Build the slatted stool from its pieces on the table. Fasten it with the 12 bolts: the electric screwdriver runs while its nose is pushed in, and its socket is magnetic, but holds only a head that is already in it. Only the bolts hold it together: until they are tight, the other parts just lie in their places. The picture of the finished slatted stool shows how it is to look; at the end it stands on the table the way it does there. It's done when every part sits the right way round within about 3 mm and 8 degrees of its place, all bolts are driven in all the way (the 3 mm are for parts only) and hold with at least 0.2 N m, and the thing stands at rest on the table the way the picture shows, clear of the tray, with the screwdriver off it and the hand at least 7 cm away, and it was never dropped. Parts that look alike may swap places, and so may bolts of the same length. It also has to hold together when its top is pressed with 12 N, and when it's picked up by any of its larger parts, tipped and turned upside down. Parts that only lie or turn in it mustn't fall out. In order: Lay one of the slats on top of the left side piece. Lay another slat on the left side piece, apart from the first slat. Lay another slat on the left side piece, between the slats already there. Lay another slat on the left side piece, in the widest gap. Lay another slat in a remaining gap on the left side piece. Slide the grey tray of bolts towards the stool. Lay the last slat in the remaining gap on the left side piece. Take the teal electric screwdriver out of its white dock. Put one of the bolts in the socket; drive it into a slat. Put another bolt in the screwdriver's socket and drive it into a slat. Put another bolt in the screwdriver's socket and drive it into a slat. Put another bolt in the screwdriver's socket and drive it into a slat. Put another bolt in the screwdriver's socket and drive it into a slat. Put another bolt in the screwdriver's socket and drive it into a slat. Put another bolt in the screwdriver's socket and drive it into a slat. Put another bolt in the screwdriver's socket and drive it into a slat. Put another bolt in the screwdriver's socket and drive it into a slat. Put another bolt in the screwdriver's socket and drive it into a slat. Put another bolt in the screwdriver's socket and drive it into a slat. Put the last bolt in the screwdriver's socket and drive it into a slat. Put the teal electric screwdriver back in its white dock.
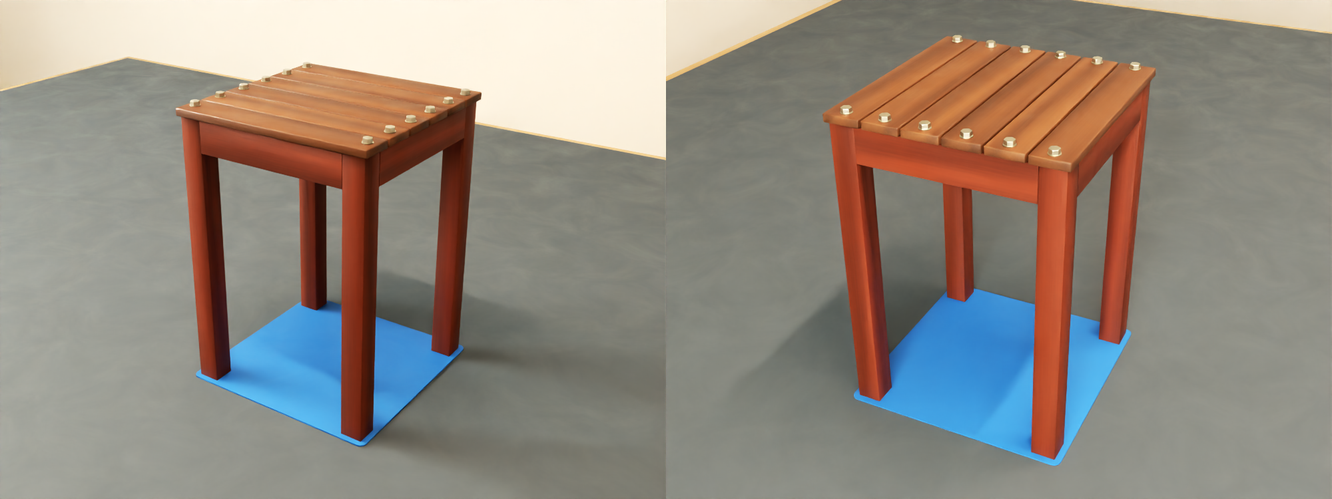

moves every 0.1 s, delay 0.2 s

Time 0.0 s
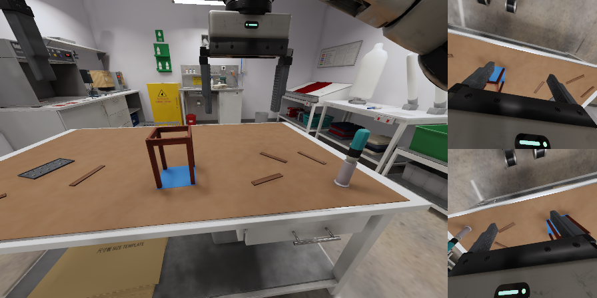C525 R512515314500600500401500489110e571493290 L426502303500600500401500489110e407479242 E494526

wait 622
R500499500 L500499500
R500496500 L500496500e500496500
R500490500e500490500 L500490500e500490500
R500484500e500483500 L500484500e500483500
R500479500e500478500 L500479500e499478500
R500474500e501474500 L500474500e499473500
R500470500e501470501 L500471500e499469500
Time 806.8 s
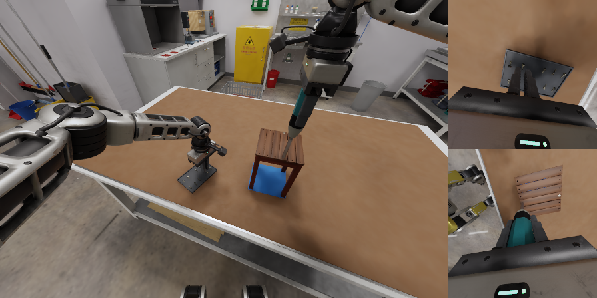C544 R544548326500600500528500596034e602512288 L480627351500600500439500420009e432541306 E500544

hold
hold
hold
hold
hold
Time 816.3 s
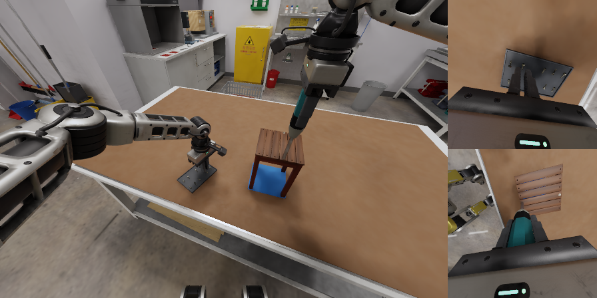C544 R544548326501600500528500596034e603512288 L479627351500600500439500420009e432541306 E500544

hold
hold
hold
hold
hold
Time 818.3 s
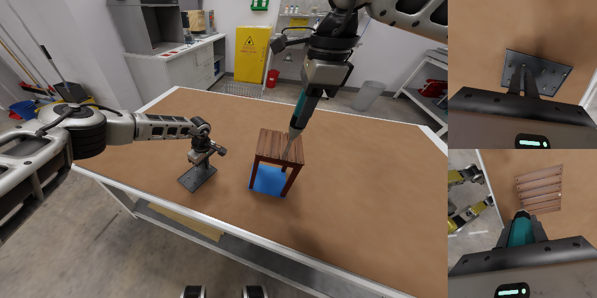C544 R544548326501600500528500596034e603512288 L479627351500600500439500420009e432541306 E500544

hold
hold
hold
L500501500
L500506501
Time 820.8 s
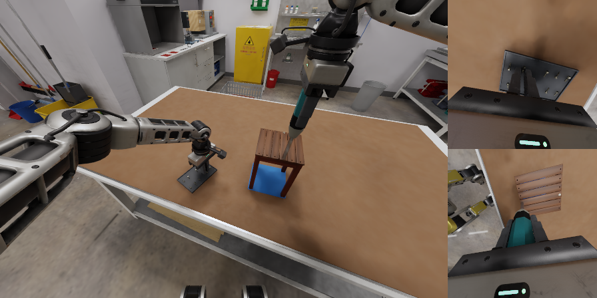C544 R544548326501600500528499596034e603512288 L479631351500600500439500420009e434544306 E500544

hold
hold
hold
hold
hold
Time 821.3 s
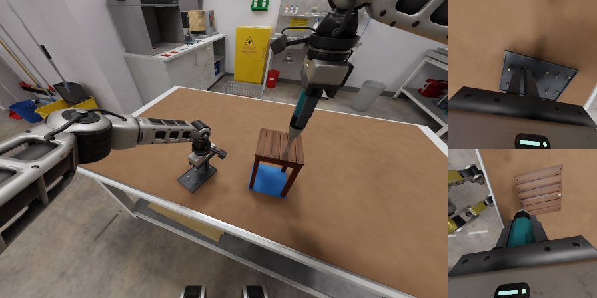C544 R544548326501600500528499596034e603512288 L479631351500600500439500420009e434544306 E500544

hold
hold
L500501500500500500491
R498504500
hold
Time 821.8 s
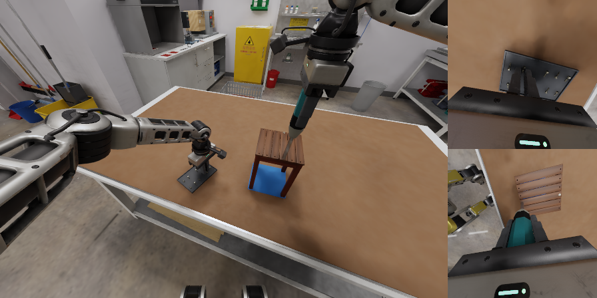C544 R544548326501600500528499596034e603512288 L479631351500600500439500420002e433543306 E500544

R498504500
R499504500
R499504501
R499505501
hold
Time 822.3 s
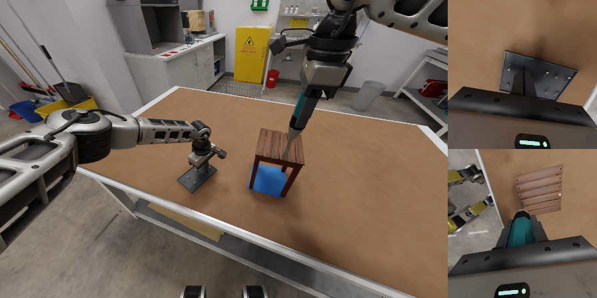C544 R544549326501600500528500596034e602512288 L479631351500600500439500420002e434544306 E500544

hold
R499504500 L500500500
L500497500
R499505500 L500493501
L500490501
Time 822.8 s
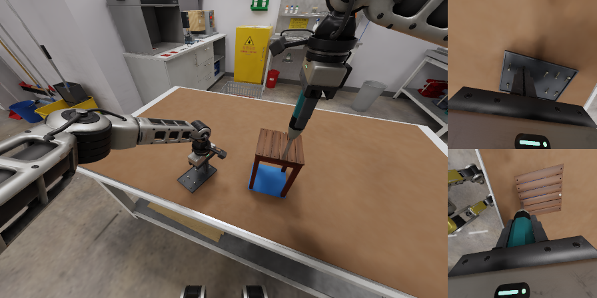C544 R544549326501600500528500596034e602512288 L479630351500600500439500420002e433543306 E500544

L502488500499500499500
L505486499498500497500
L508484497496499493500
L512483495494498490500
R499504500 L516481494493496487500
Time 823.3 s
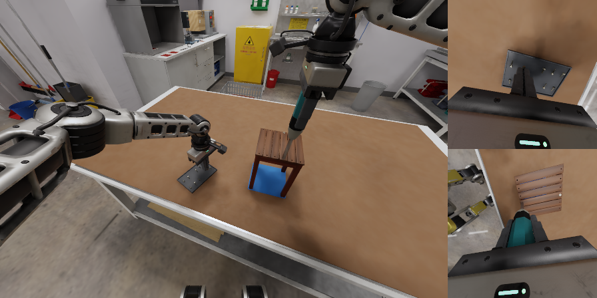C544 R544549326501600500528500596034e603512288 L482622350507600496440501420002e431540306 E500544

L519479494492496484500
L520478493491496483500
L520477493491496483500
L520477494491496483500
L519477495491496483500
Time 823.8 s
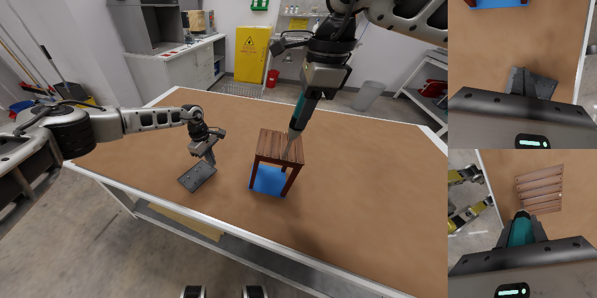C544 R544549326501600500527500596034e603512288 L491612347533593484447505416002e426541305 E500544

L519477494491496483500
L520477494492496483500
L520477494492496484500
L519476495491496483500
L518476495491496483500
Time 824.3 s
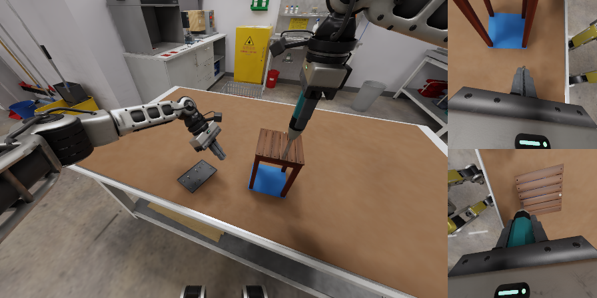C544 R544549326501600500527500596034e603512288 L503598344563573474456506410002e423545303 E500544

L518476495491496483500
L519475495491496483500
L518475495492496483500
L518476494492496483500
L518477494491496484500
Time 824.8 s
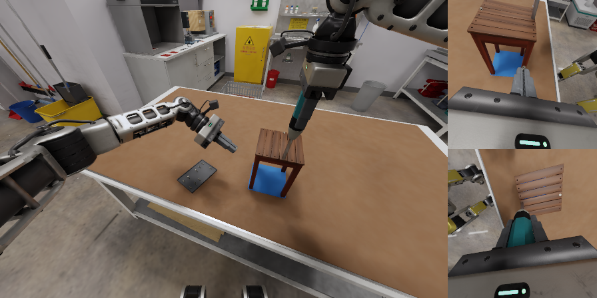C544 R544549326501600500528500596034e603512288 L512585341583548470464504407002e422551301 E500544

L519479495492496485500e503511497
L521484494493497487500
L522492493495498490500
L522499493497499493500
L519505495498499496500
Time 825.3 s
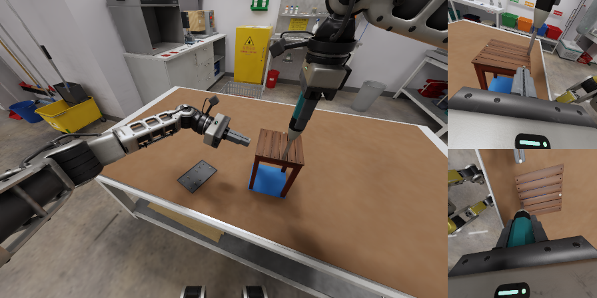C544 R544550326501600500528499596034e603513288 L522576338593521471470500405002e424558299 E500544

L515507497
L508507499
L503506500
L500505500
L499503500
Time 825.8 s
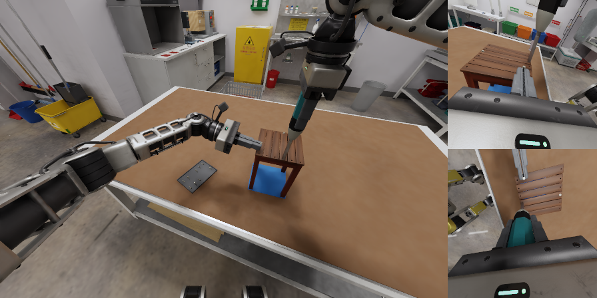C544 R544550326501600500528500596034e603513288 L529579336594517471471499404002e428561299 E500544

L499503500
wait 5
L499503501
hold
hold
hold
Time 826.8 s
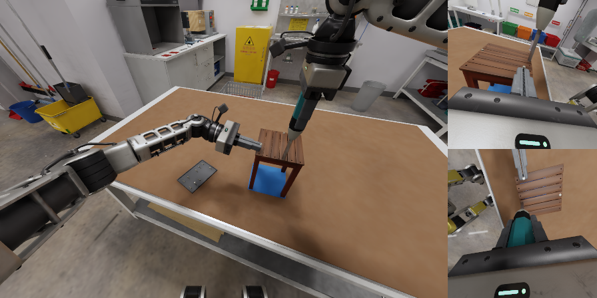C544 R544550326501600500528499596034e603513288 L529579336594517471471500404002e429562299 E500544

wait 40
R499503500
R499502500
R499501500
R499500500
R498499500
R498497500
R498494500
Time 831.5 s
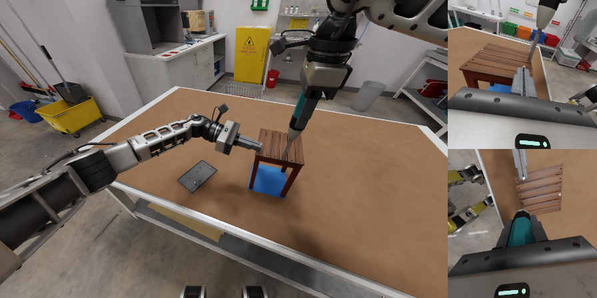C544 R544549326501600501528499596034e603512288 L529579336594517471471500404002e429562299 E500544

R497487501e497492499
R494480503e493485501
R489481508e487482504
R481483513e479479507
R475487516
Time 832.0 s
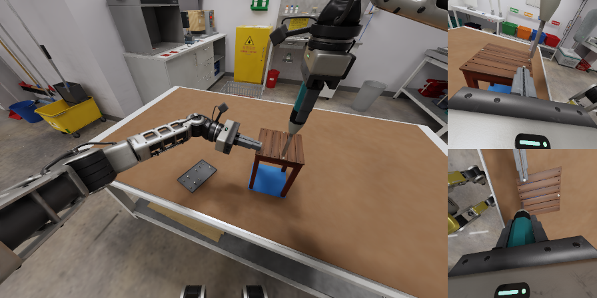C544 R542543327500600500527500596034e599506289 L529579336594517471471500404002e429561299 E500544

R473492518
R476498515
R484502510
R491503506
R496503503
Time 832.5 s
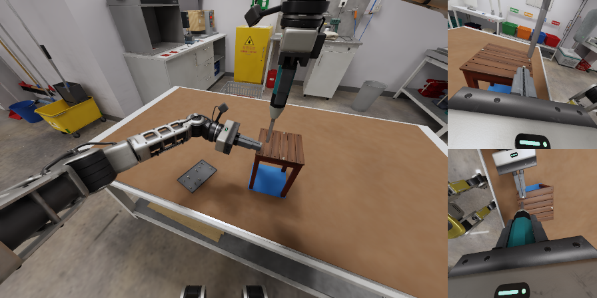C544 R529539335500600500527500596034e587502295 L529579336594517471471500404002e429562299 E500544

R499503501
R500502500 L499503500
hold
R500500500
hold
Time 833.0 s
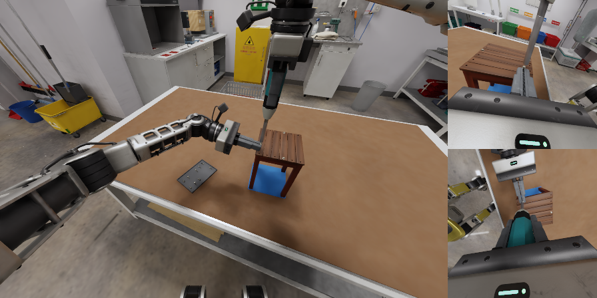C544 R528541336500600500527500596034e586503296 L529579336594517471471500404002e428562299 E500544

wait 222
R501500500
R502502499501500501500
R502502499
hold
R500499500
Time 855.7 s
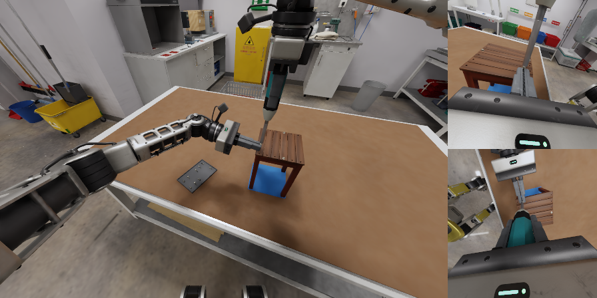C544 R529542335499600501528499596034e587504295 L529579336594517471471500404002e428562299 E500544

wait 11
R500501500
R500503500
R500505500
R500508500
hold
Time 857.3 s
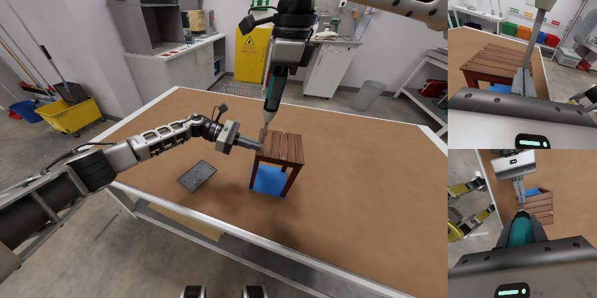C544 R529543335499600501527499596034e588504295 L529579336594517471471500404002e428562299 E500544

hold
R501505501
hold
hold
hold
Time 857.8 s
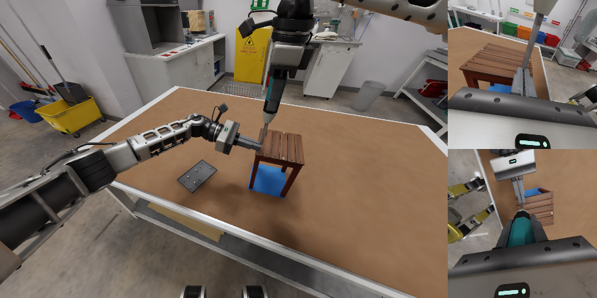C544 R529544336499600501527499596034e588505296 L529579336594517471471500404002e428562299 E500544

R500501500
R500499500
hold
R500500500
hold
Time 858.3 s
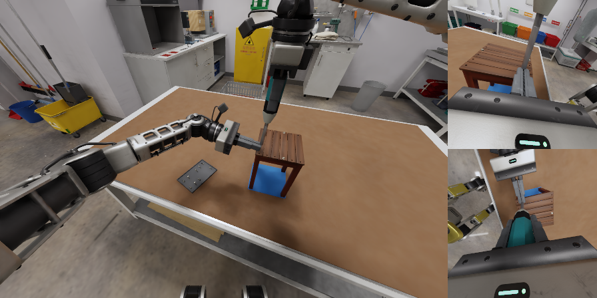C544 R529544335499600501528499596034e588505295 L528579336594517471471500404001e428562299 E500544

hold
hold
hold
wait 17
L500503500500500501514
L500503500500500501507
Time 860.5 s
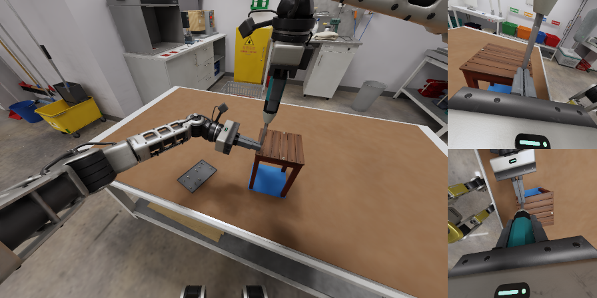C544 R529544335499600501527499596034e588505295 L528579336594517471471500404001e428562299 E500544

hold
hold
L499503501500500501497
R500498500
R500496500
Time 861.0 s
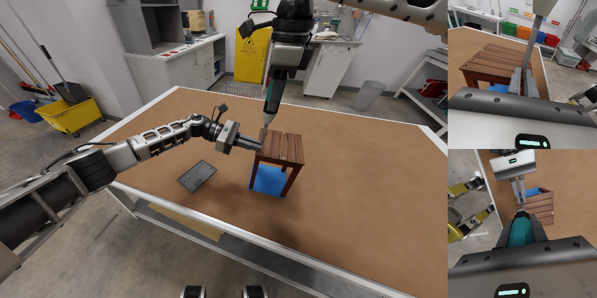C544 R529544335499600501528499596034e588505295 L529579336594517471470500404008e428562299 E500544

R500493500
R500490500
R500488500 L500504500501500501505
R501491499
R505493496 L499503500500500501500
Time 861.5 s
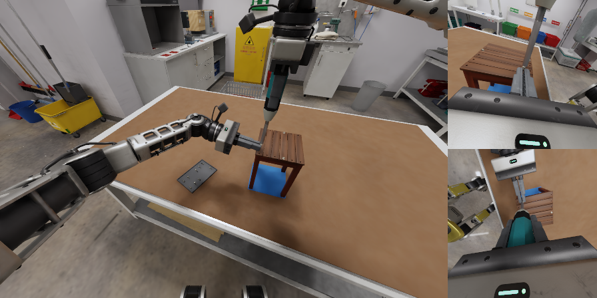C544 R529541335499600501527500596034e587503295 L529579336594517471471500404006e429562299 E500544

R510495492
R515497489499500499500
R518500487 L500503499
R518503487
R514504489
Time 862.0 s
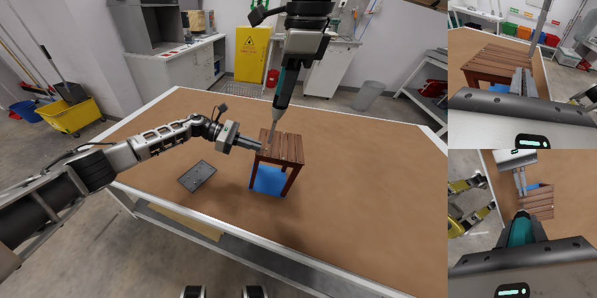C544 R535539331500600500527500596034e593503292 L528579336594517471471500404006e428562299 E500544

R507503494
R502502498
hold
hold
hold
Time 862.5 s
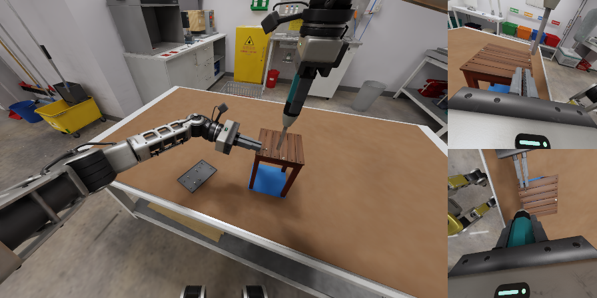C544 R539541328500600500527500596034e597505290 L528579336594517471471500404006e428562299 E500544

R500499500
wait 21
L500503500500500501494
hold
hold
hold
R500498500
R497495502
R493493505
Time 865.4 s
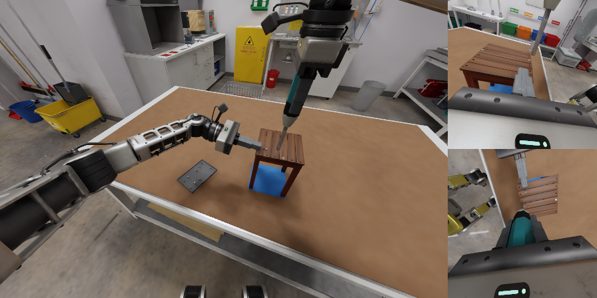C544 R539541328500600500527500596034e597505290 L529579336594517471471500404000e428562299 E500544

R487493510
R483494515
R481496516
R482498515
R488500510
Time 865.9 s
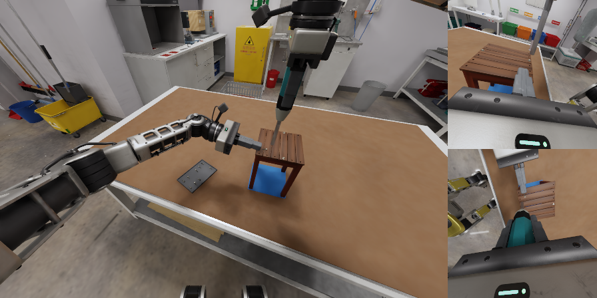C544 R533538333500600500527500596034e589503294 L529579336594517471471500404000e428562299 E500544

R495501505
R499500502
hold
hold
hold
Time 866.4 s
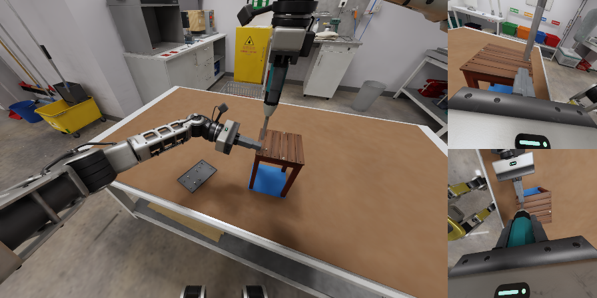C544 R528539336500600500527500596034e585503296 L529579336594517471471500404000e429562299 E500544

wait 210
R500498499 L499501500
R500496499 L499498500
R500494500e499492498 L500495500
R502493500 L497489501
R505492498e503490494 L493485502
R513493494 L487483504
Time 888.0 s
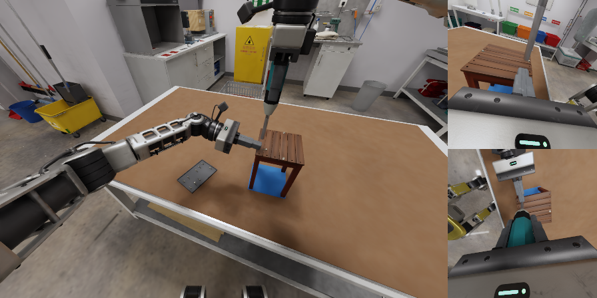C544 R529537336500600500527500596034e585501295 L528577336594517471471500404000e428560299 E500544

R523494490 L482481505
R534497485 L481482505
R542499481 L483485505
R547499479e537505472 L488490504
R548498481e535500467
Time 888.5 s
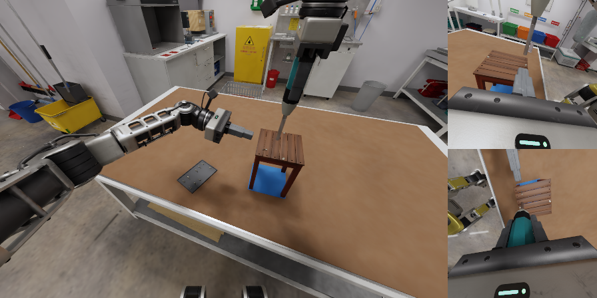C544 R543536330500600500527500596034e598501287 L520568339594518471471500404000e421556299 E500544

R548498481 L499499500
R547499481
R548500480
R549499479e525514467
R548498479
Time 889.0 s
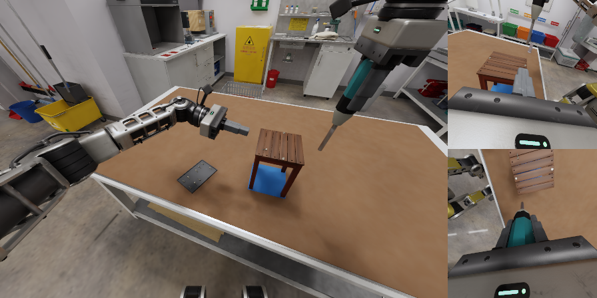C544 R569536320500600500527500596034e615506270 L518567339594517471471500404000e421556299 E500544

R545498481
R539498484e514511474
R532499486e510505476
R520499490500500499500
R508499496
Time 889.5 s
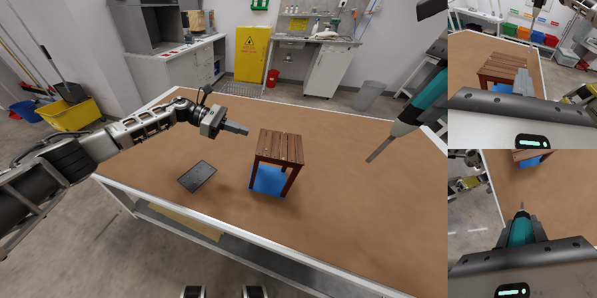C544 R592536309500600500527500596034e625513254 L518567339594517471471500404000e421555299 E500544

hold
hold
hold
hold
hold
hold
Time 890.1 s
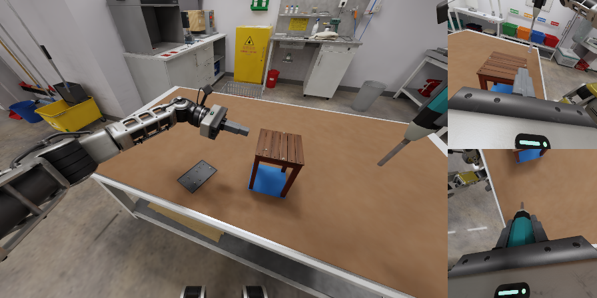C544 R593536309500600500527500596034e625513253 L518567339594517471471500404000e421556299 E500544

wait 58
L501500499500500502500
L502501499501499504500
L503501499502499507500
L503503499502499511514
L505504498503498514506
L506504498503498516507e501473508
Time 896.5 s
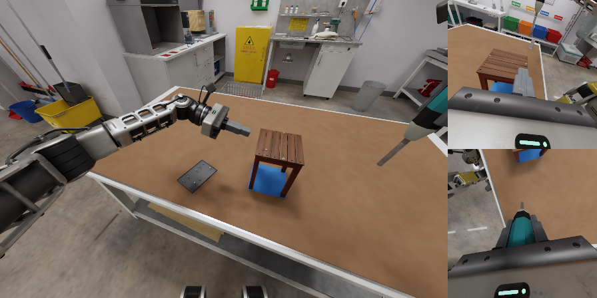C544 R593536309500600500527500596034e625513253 L519568339592528472472499404000e420552300 E500544

L506504498503498517500
L506504499504498518504
L506504498504498518500
L506504498504498518503
L505504499504498518500
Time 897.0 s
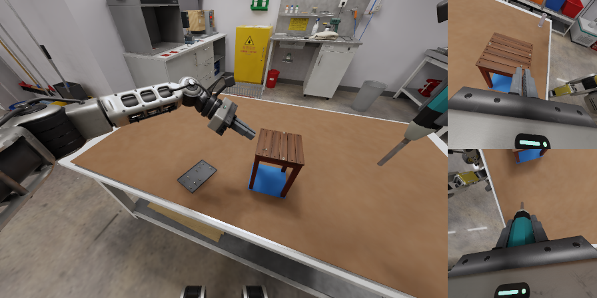C544 R593535309500600500527500596034e625513253 L523570338578560479477496403006e423537304 E500544

L505503498503498518503
L505503498503498517500
L505503498504498517500
L505503498504498518500
L504502498504498518500
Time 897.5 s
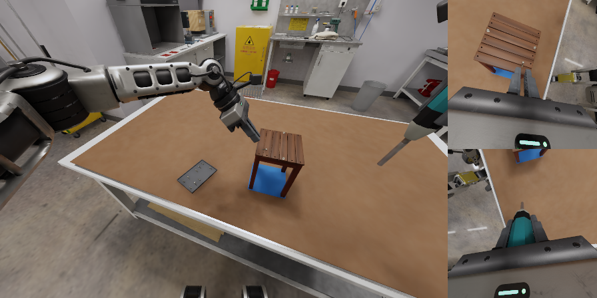C544 R593536309500600500527500596034e625513253 L525572337557581486481496402009e433523306 E500544

L504502498504498518500
L504502499504498517500
L505501499504498517500
L505501499503498518500
L504501498503498517500
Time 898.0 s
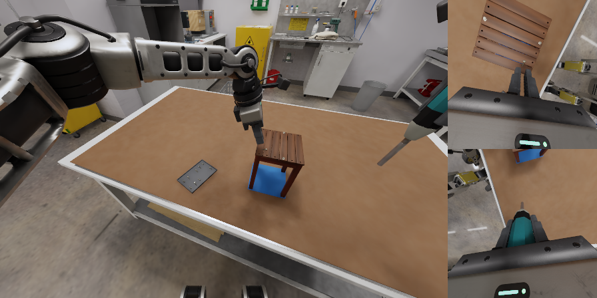C544 R593536309500600500527500596034e625513253 L528573336529596494486498401009e449513305 E500544

L504501498503498516500
L503500498503498514500
L503500498503499510500
L501500499502500506500
hold
